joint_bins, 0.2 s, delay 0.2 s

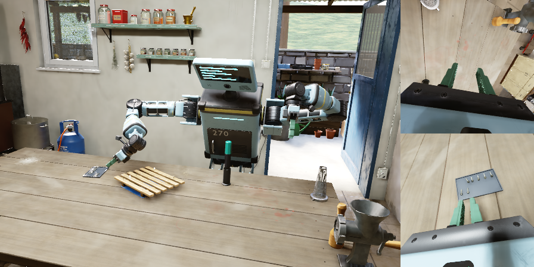R joints 133 78 -127 111 -141 92 124, 438 -602 70, 11 -76 -64, -99 -14 0, 14. L joints 155 70 -92 123 -84 94 142, 457 330 328, 42 0 -91, 91 0 42, 44. Torso joints 357. Base. Camera 1877 246 691, -94 -22 -26, -24 97 3

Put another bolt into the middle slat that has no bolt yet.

126 127 128 124 128 126 129 33 128 128 128 128 128 128 128 101 128 128 128 128
